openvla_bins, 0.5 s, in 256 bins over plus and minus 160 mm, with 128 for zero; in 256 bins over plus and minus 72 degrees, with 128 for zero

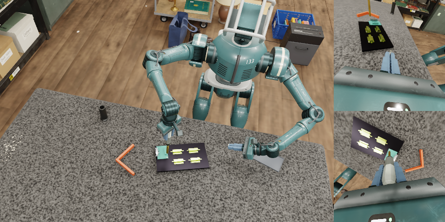R 8 118 1326, -3 61 79, -73 52 -43, 27. L 337 188 1466, -88 -2 47, 34 -71 61, 2. Base. Camera 1359, 3 -62 -79

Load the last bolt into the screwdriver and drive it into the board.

128 128 128 128 128 128 0 78 111 132 136 117 135 7 128 128 128
